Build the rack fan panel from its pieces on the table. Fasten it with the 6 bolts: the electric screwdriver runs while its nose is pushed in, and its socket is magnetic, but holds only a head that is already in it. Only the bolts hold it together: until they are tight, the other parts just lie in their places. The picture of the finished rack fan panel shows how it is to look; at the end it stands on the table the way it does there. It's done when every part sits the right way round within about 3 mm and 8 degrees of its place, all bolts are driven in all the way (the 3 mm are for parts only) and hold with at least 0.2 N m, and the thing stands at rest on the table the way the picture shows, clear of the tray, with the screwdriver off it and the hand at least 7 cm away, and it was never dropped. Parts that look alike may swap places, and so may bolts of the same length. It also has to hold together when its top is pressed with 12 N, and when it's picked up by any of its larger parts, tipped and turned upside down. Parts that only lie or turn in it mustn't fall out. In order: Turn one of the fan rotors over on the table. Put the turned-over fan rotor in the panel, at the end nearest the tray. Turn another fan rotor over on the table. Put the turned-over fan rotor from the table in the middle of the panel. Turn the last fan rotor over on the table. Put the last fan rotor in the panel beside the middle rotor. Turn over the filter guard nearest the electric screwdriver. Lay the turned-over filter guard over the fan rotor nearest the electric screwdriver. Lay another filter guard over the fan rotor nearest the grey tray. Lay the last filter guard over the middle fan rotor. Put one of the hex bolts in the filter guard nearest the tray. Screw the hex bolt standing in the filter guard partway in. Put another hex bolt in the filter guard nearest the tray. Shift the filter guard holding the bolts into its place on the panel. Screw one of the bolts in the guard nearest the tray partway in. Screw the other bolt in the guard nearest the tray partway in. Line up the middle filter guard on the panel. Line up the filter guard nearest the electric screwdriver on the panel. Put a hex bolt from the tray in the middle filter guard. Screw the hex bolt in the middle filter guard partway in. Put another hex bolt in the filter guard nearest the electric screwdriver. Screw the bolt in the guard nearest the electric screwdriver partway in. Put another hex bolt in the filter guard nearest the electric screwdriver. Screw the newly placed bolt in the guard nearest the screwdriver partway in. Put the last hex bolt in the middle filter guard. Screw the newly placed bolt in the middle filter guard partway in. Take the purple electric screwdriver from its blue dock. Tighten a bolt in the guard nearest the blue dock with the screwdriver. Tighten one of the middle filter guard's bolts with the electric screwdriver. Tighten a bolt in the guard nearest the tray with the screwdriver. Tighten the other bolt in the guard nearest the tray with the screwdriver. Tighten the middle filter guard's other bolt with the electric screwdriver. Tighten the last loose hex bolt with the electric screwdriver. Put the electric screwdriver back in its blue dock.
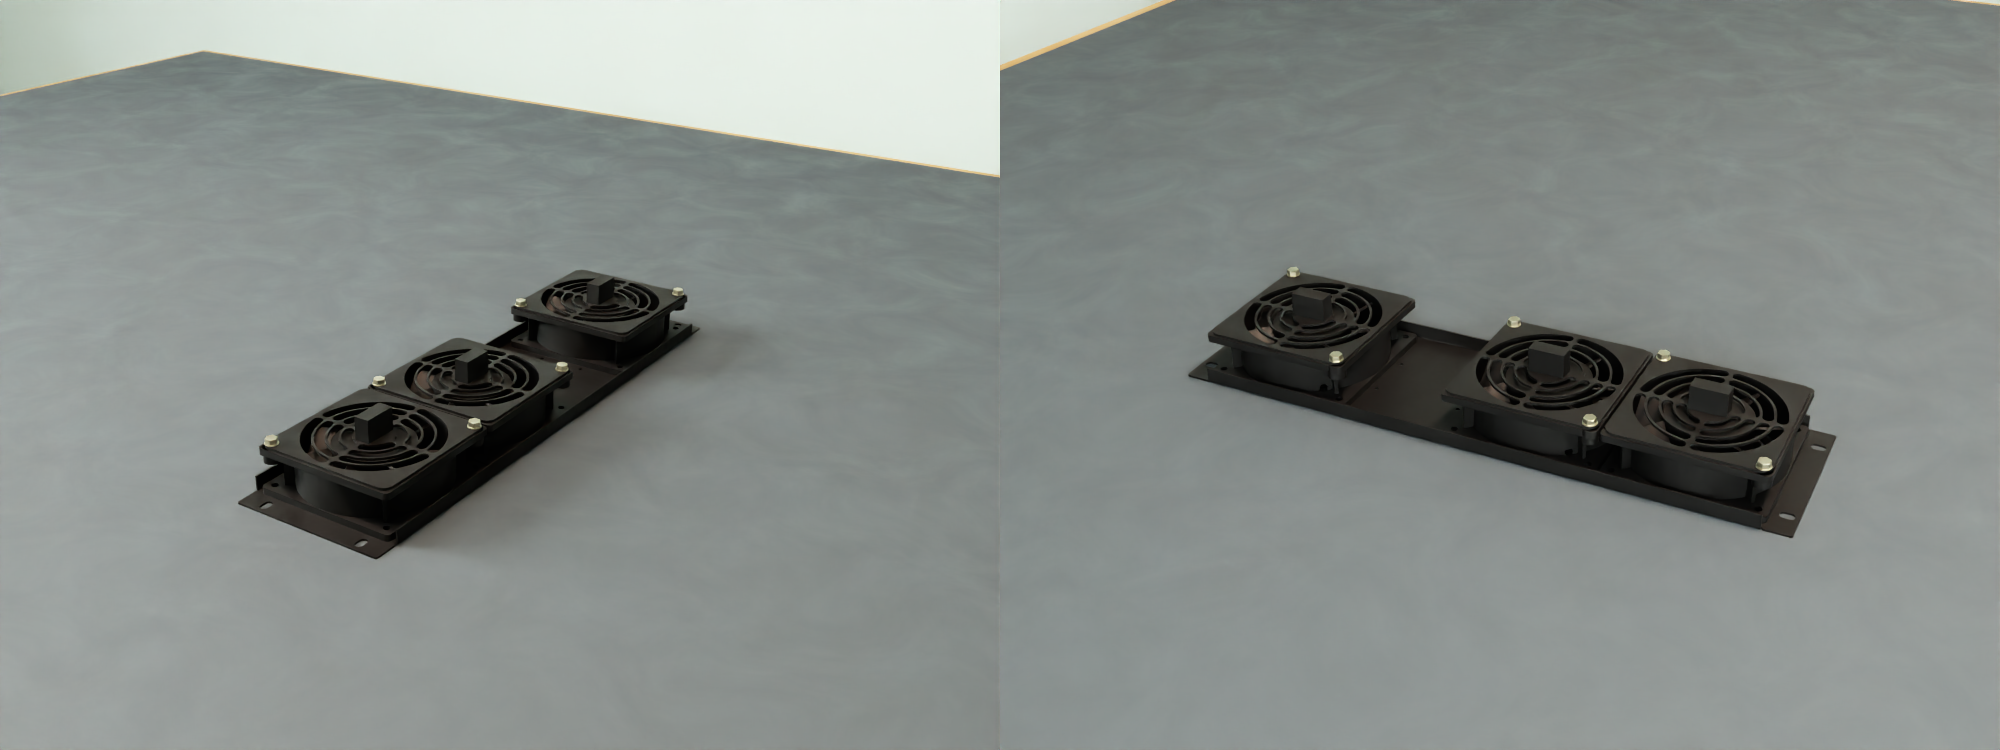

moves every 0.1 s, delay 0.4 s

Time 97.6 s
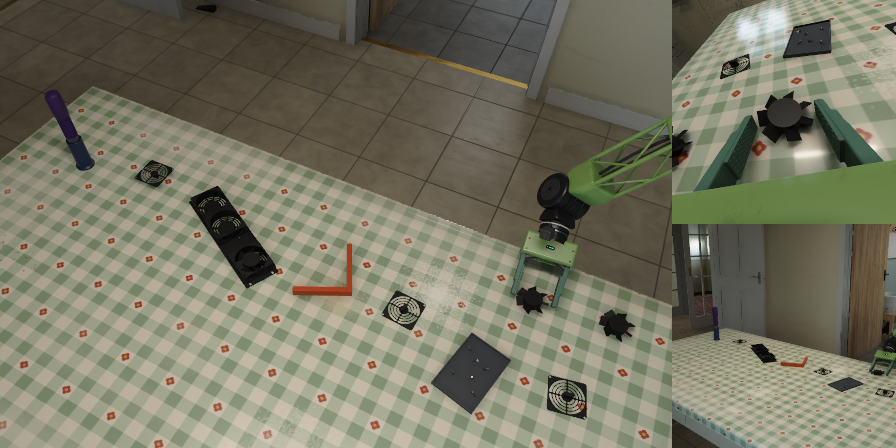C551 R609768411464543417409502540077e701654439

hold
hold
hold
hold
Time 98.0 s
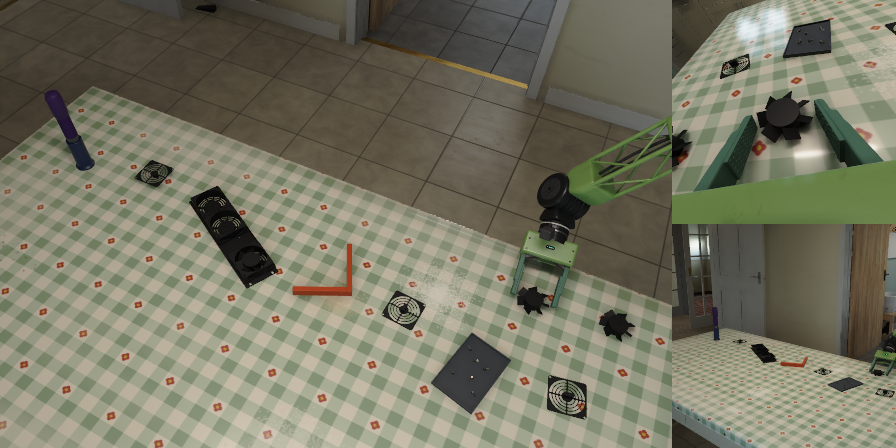C551 R609768411464543417409502540077e701653439

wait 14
R500499500
R501493501
R501486501501499500500
R501485501507495498500
R501489500513490496500
R501492498519487495500
R500495497524486494470
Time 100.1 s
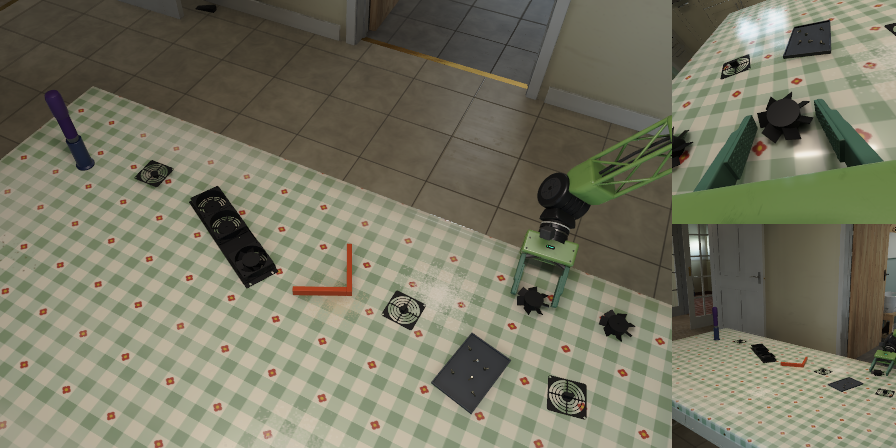C551 R609767411464543417409502540077e701653439

R500497496526487495500
R500500497525488496500
R501499499522490497500
R501499499519492497500
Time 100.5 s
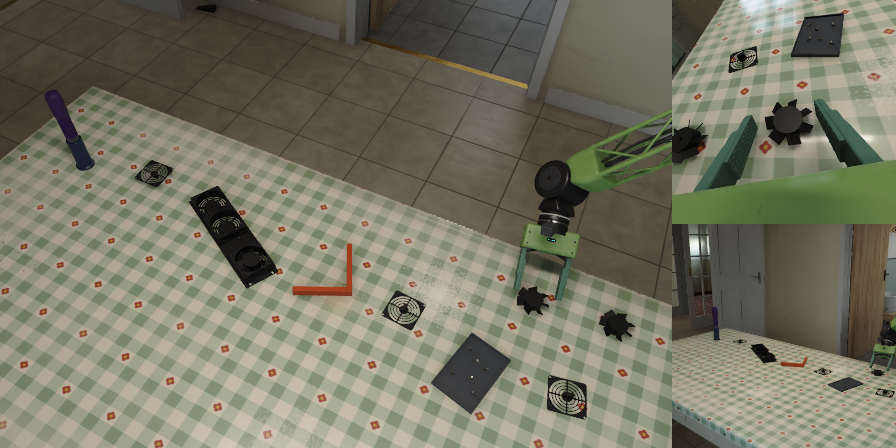C551 R609763411474555420405501531077e702646434

R500500499514495498500
R499500500509497499500
hold
hold
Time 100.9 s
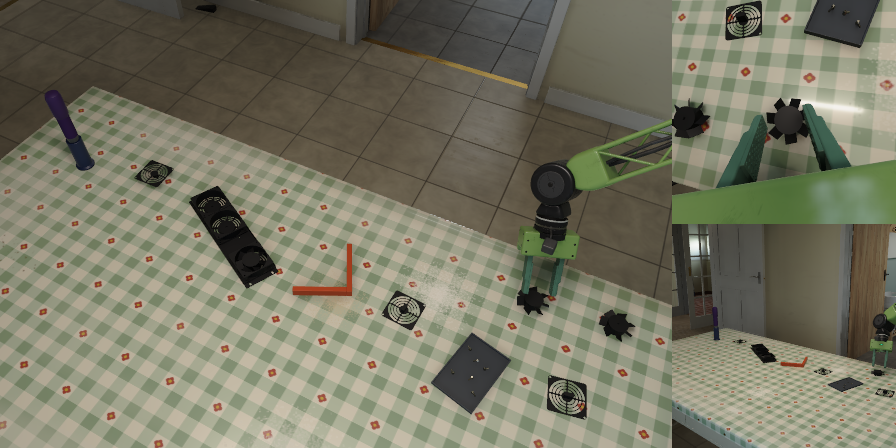C551 R609761410492581441401500513047e702640423

hold
hold
hold
hold
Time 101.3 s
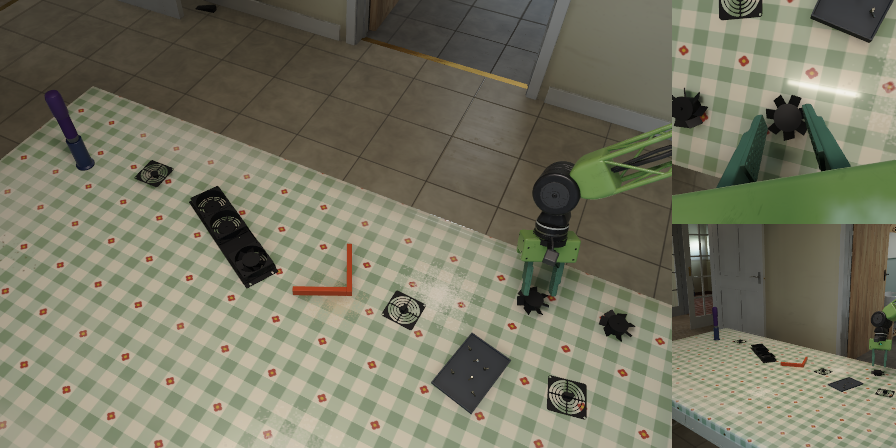C551 R609761409498590456400501506047e702638417

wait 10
R500501500
R499507498
R498513496
R498514496501499500500
R499511498
R500509500
R500508500
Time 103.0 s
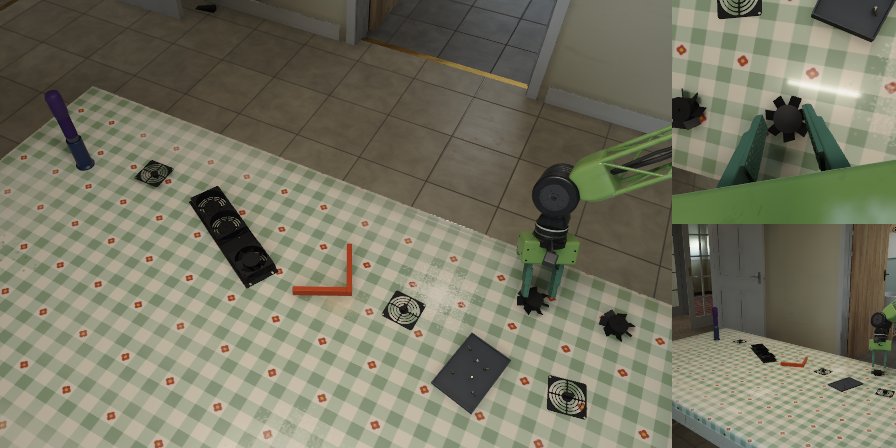C551 R609763409498590456400501506047e701639417

R500504500
hold
R500500500500500500460
R500500500500500500460
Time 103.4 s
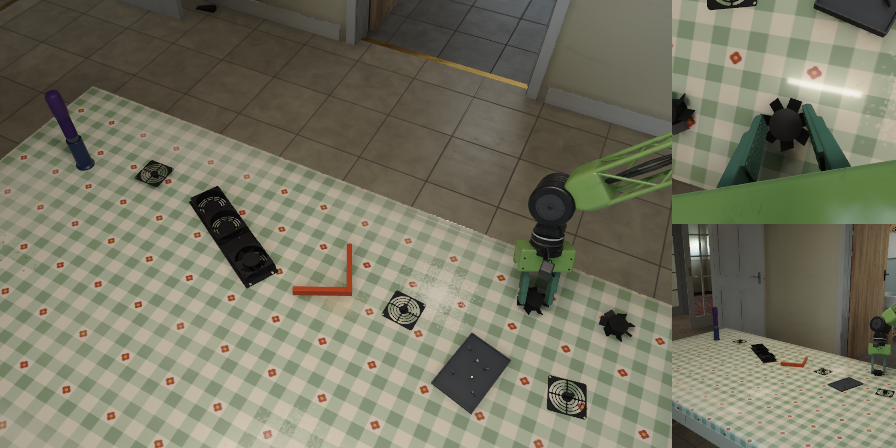C551 R609767408499590457400501505047e700642417

R500500500500500500490
R500500500500500500490
R500499500500500500490
hold
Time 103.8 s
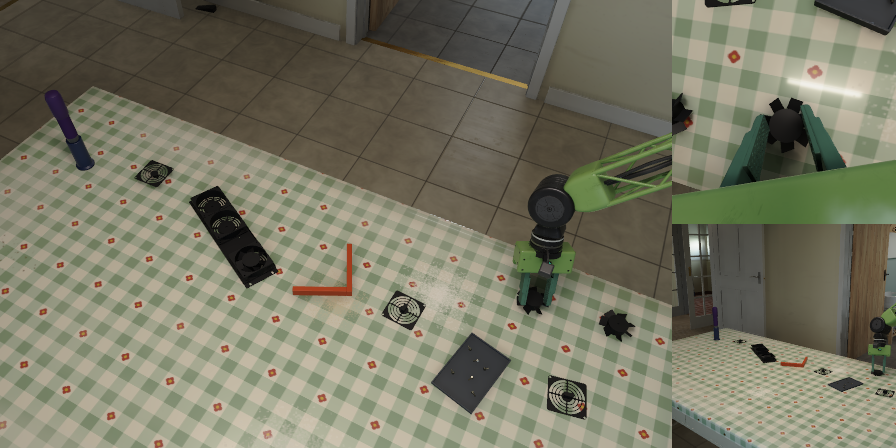C551 R609768408499590457400501505042e699643417

hold
hold
hold
hold
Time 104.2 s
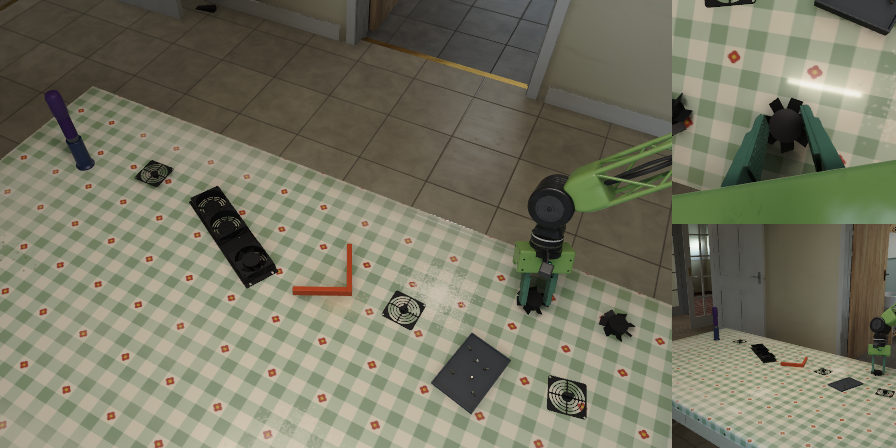C551 R609768408499590457400501505041e699643417

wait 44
R500498500
R499491500500501500500
R496483501500504500500
R484477504501512501500
R472477507502521501500
R465480508502528501500
R463485507501530501500
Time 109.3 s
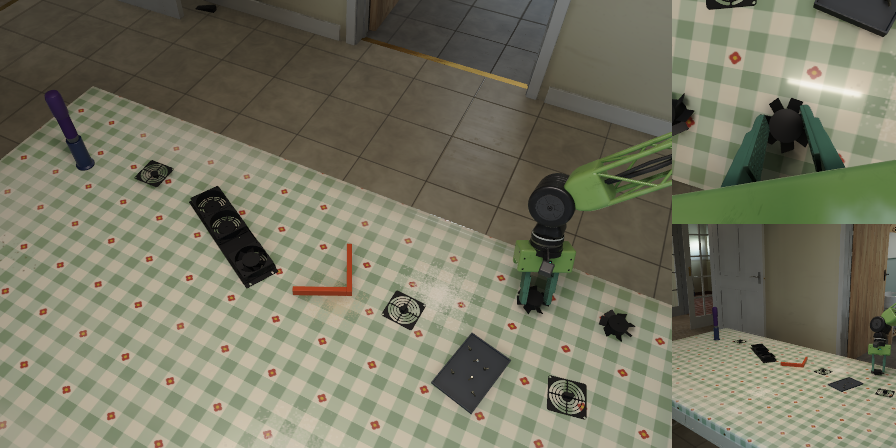C551 R609767408498590457400501506041e700641416

R466490507500528502500
R472496506499523502500
R480497505499516502500
R487499503499510501500
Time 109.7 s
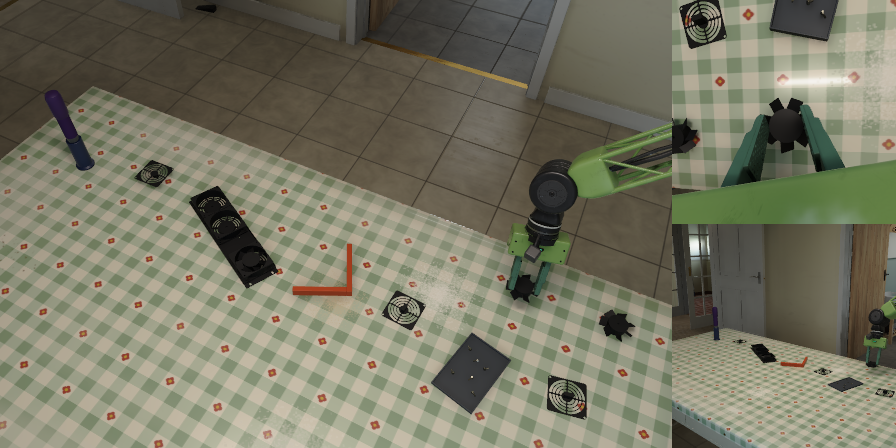C551 R598758410487591461406500533041e701638416

R494499501
R498500500500502500500
hold
hold
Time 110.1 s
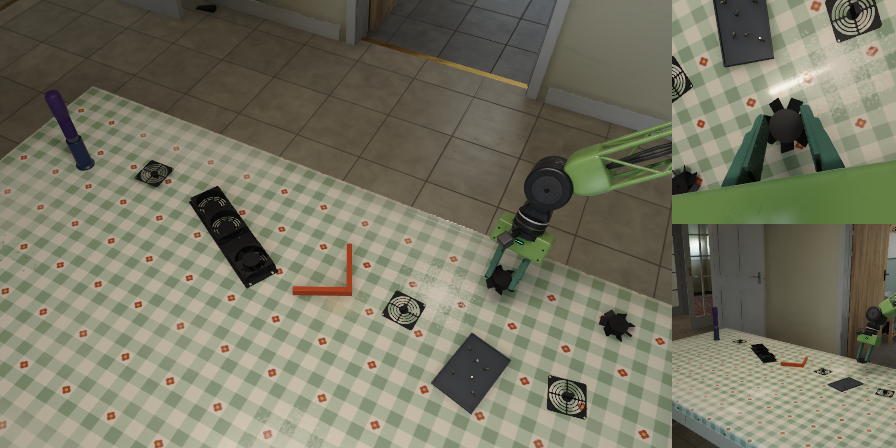C551 R586755413473591467422499562041e700640415

hold
hold
hold
hold
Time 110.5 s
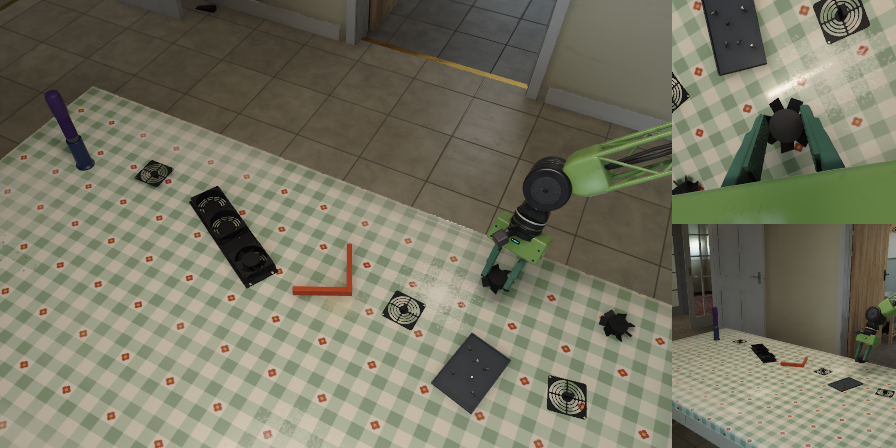C551 R585754413471590468425499566041e700640415

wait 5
B504499500
B509497501
B516494502
B523493502
B529491502
B534489503
B540487504
B545485504
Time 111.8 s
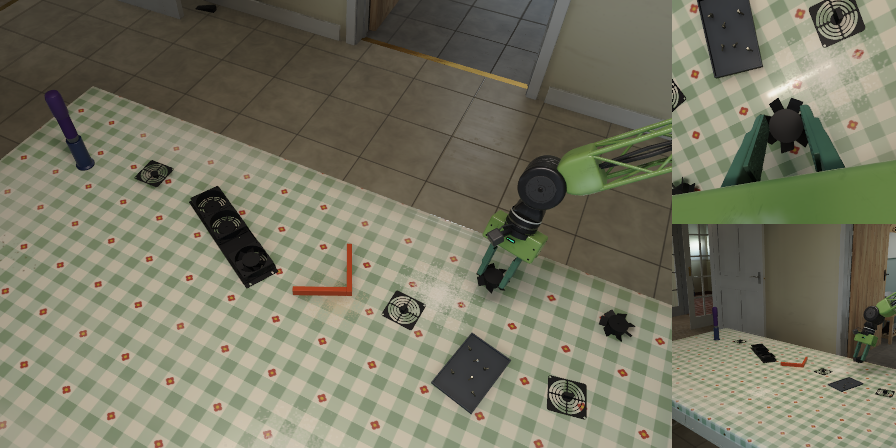C551 R581754414471590468425499566041e697640416

B550484504
B554483505
B558481506
B561479506
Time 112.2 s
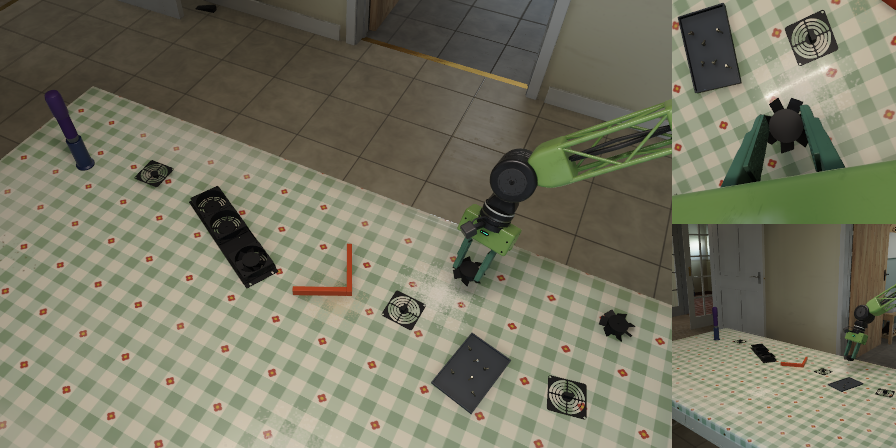C551 R568754419472590468424499565041e683640422

B564478505
B566477506
B568476506
B569476506
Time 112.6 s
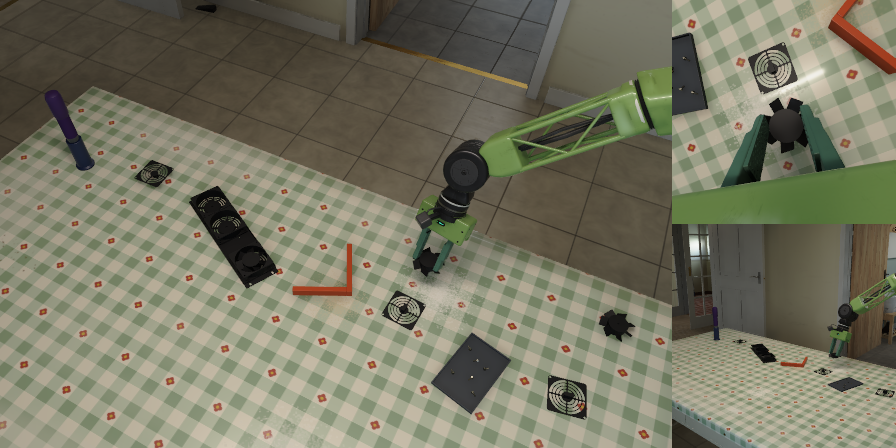C551 R546754426472590468423499564041e661640430

B569475506
B569474507
B569474506
B567475506
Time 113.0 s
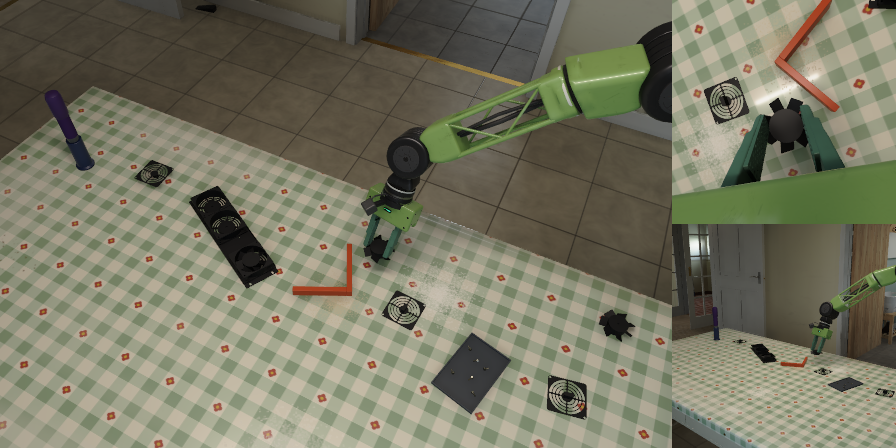C551 R523755434473590467422499563041e635640441

B565475506
B563476506
B560477505
B556477505
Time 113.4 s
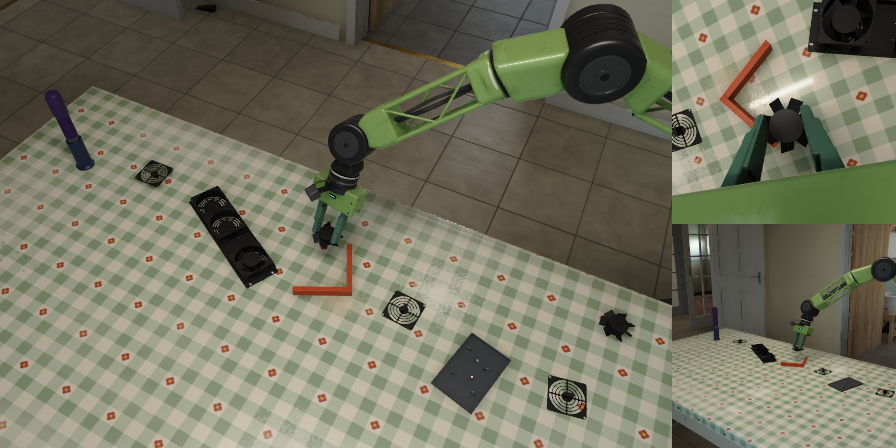C551 R491755444473590467421499561041e606640453

B552479505
B548481505
B543482504
B538484503
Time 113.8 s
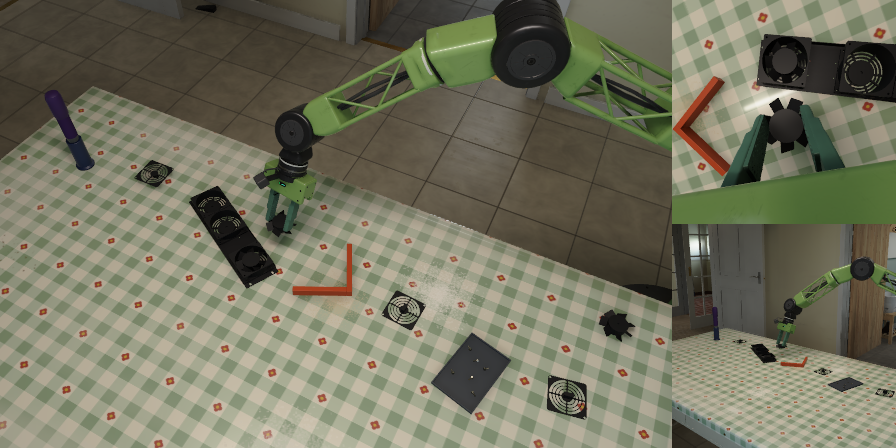C551 R464755453474590466420499560041e580640464

B533486503
B527488503
B521491502
B515494501
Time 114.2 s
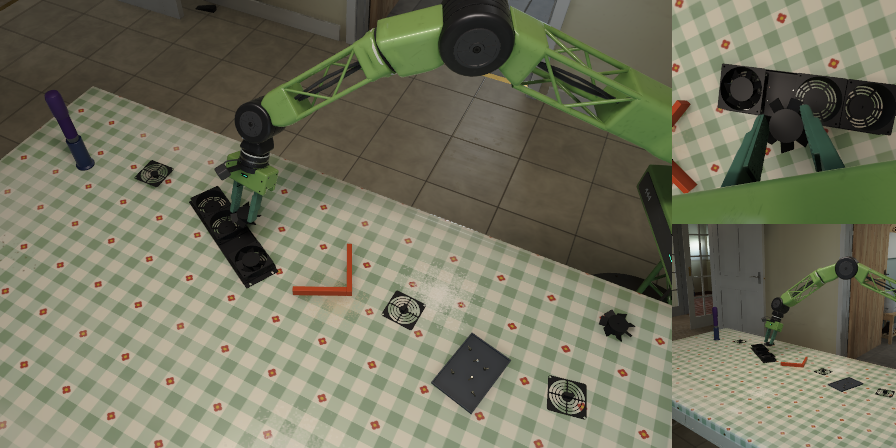C551 R447755459474590466419499558041e559640472

B509496501
hold
hold
hold
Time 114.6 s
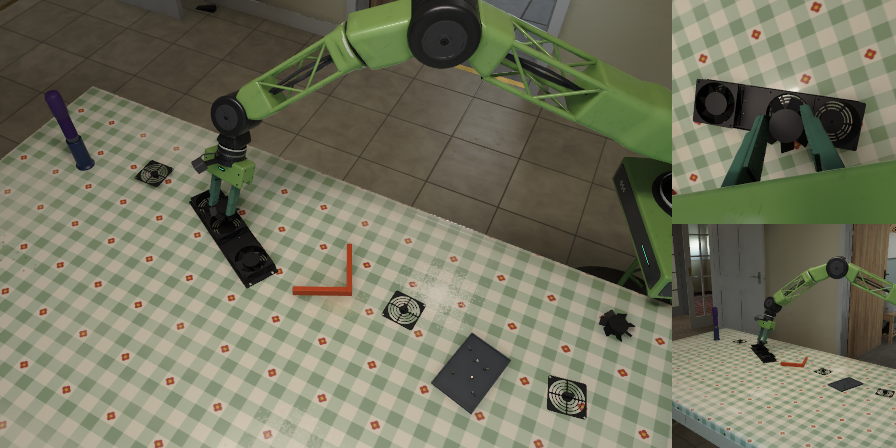C551 R433755464475590466418499558041e548640477

hold
hold
hold
hold
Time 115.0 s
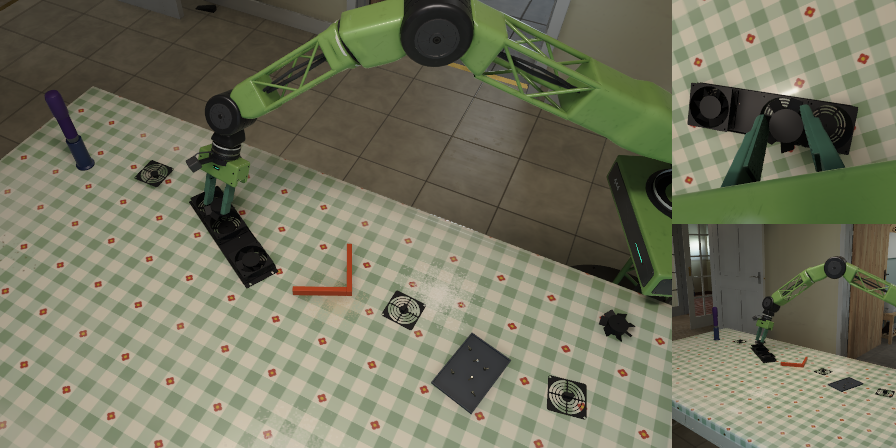C551 R431754464475590466418499558041e546640478

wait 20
R502505498
R504513496
R504517495500500499500
R504517496499499498500
R503516497498499497500
R501515498497500496500
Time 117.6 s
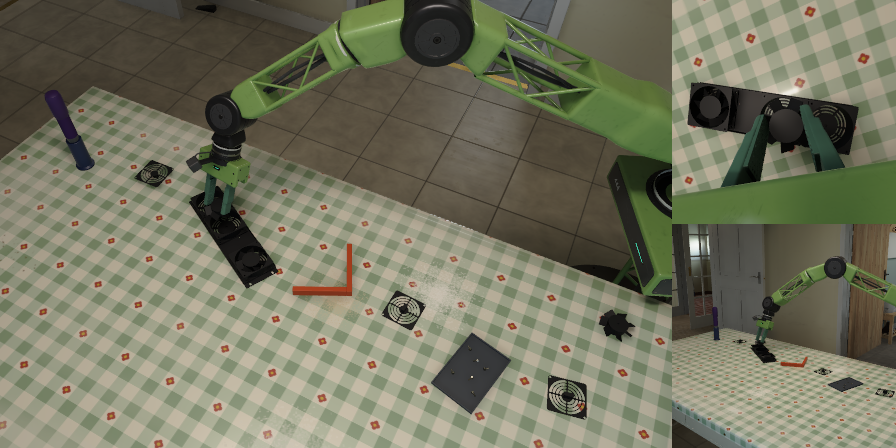C551 R431755464475590466418499558041e545640478

R500512498497500495500
R500511500497500496500
R500508500498500497500
R500504500
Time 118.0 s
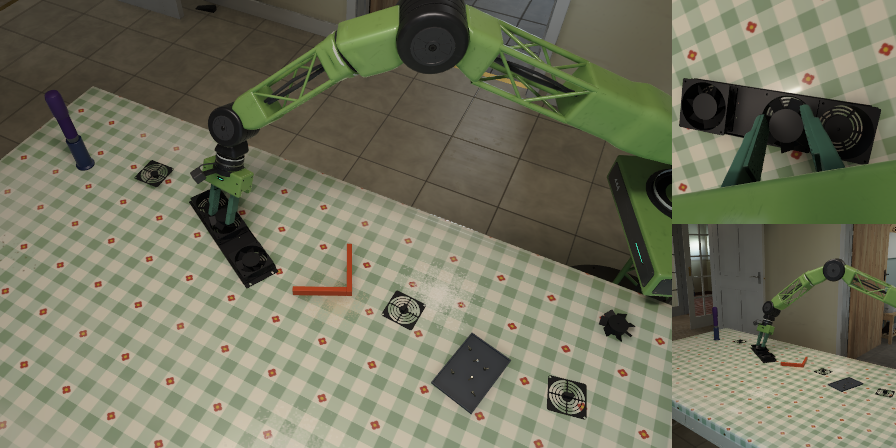C551 R432762462477591465418501557041e543644477

hold
hold
R499501500500500501500
R498501500
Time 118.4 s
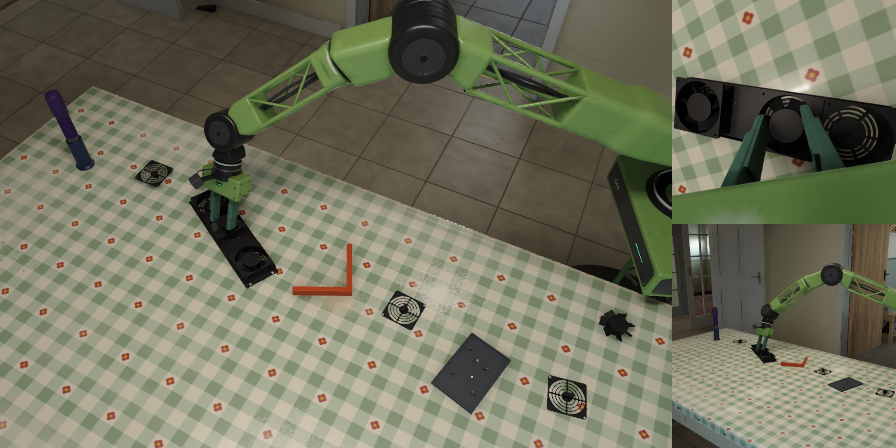C551 R432767462483590461418509557041e541650478

R498502501501500501500
R499502501502500502500
R499502501502500502500
R499502500502500502500
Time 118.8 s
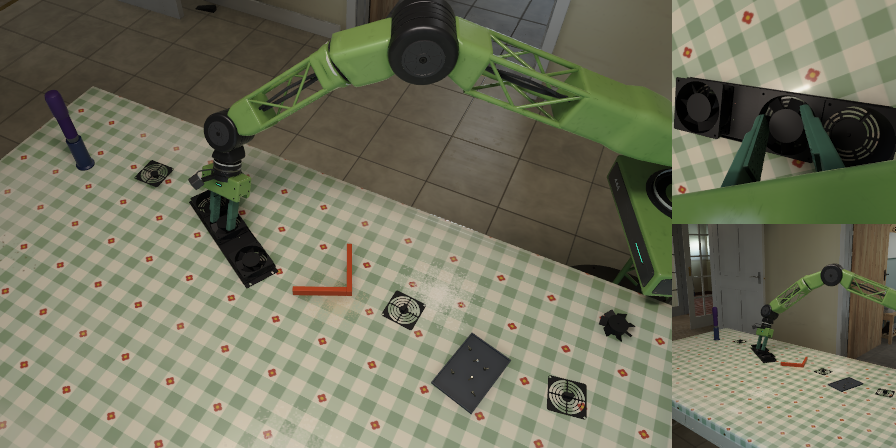C551 R432767462482590460418509557041e541650478

R500502500502500503500
R500502500502500503500
R500502501502500503500
R501502501
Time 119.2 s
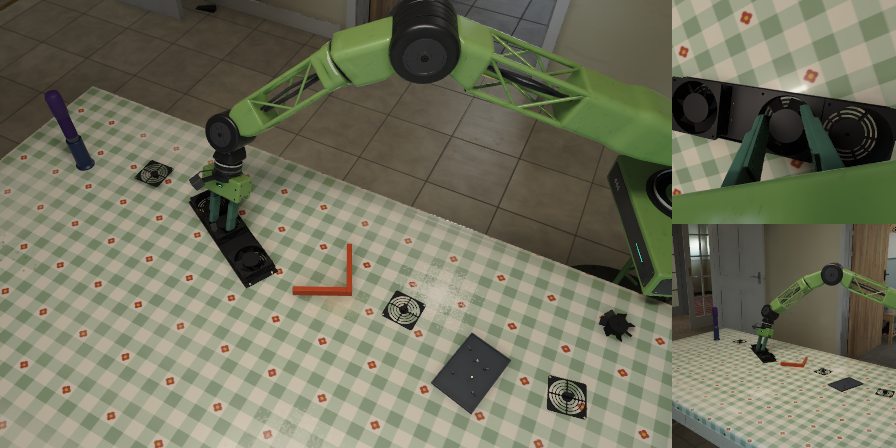C551 R432767462480590462418506557041e541649478

R501501500501500501500
R501501500
hold
R501501500
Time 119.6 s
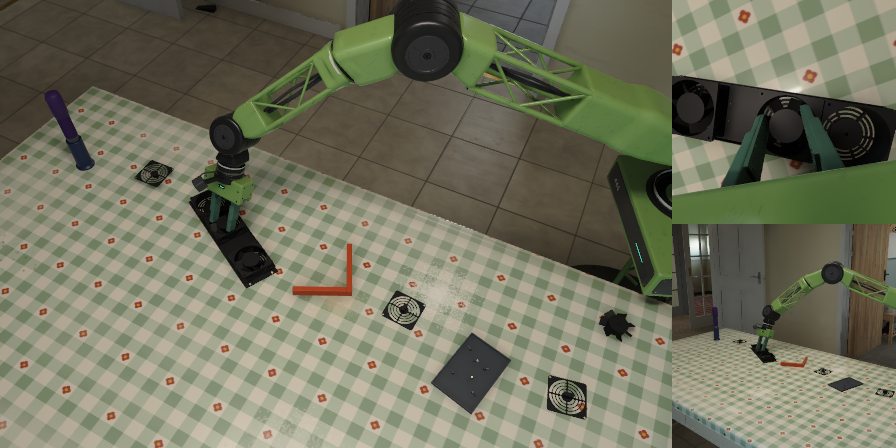C551 R432768462476590465418501557041e542647477

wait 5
R501500500
R501500500500500500514
R501500500500500500505
hold
hold
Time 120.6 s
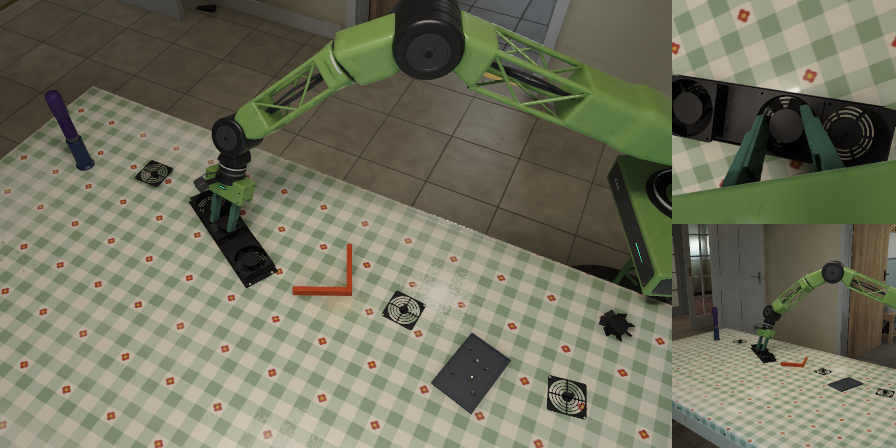C551 R432768462475590465418499557041e542646477

hold
hold
hold
hold
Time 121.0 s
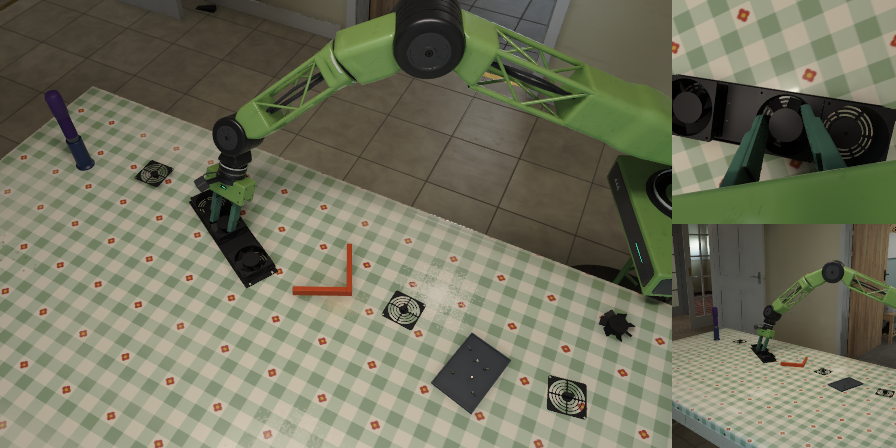C551 R432768462474590466418498557043e543646477

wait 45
R500499498
R500491498
R500483499500500499500
R503478500501499499500
R509478501504497498500
R525482506512493496500
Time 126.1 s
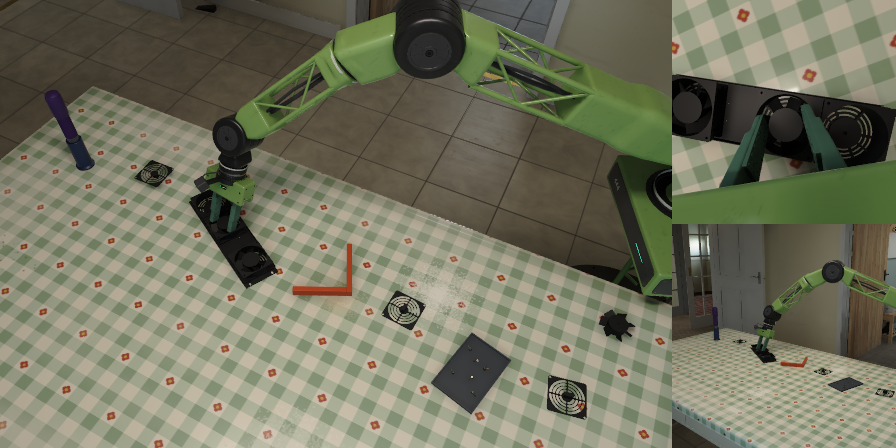C551 R432768462474590466418498557045e543646477

R541489511520490494536
R549493513524487493500
R550495513526485492500
R549498512527484492500
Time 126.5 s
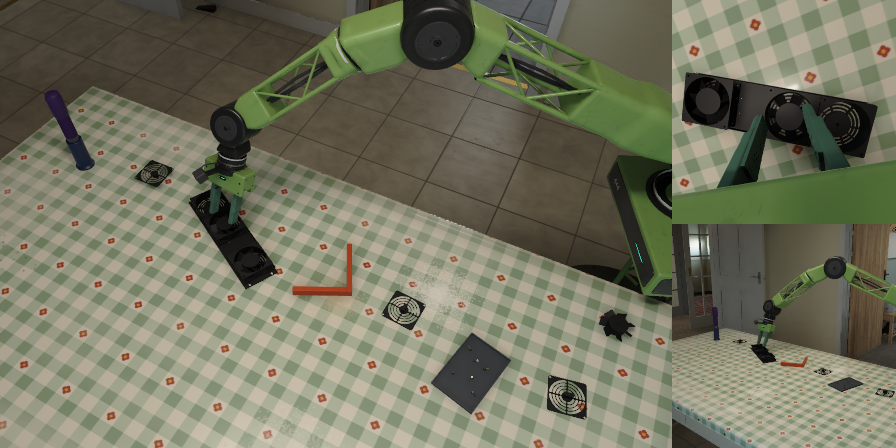C551 R434760462476592468417498556046e545640476

R549500512527483492500
R550504512526482492500
R548508511524482492500
R542509510521484493500
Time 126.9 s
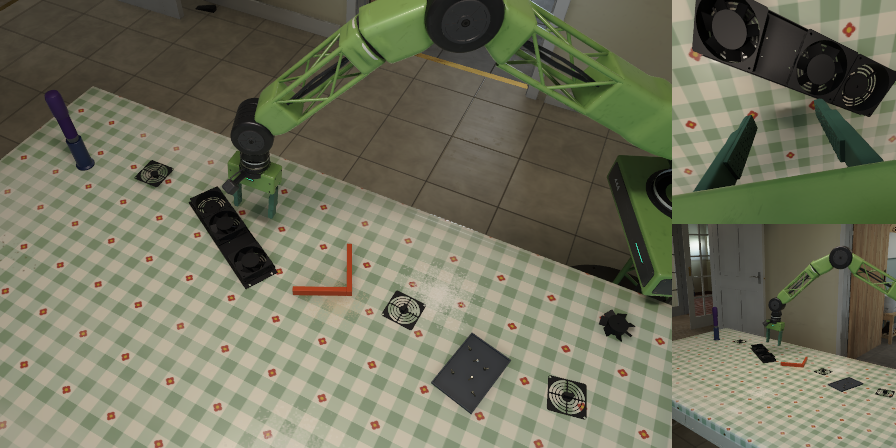C551 R456756467490600500407491535083e553626468

R534508508516486495500
R524507506511490496500
R514505504507494497500
R506503501
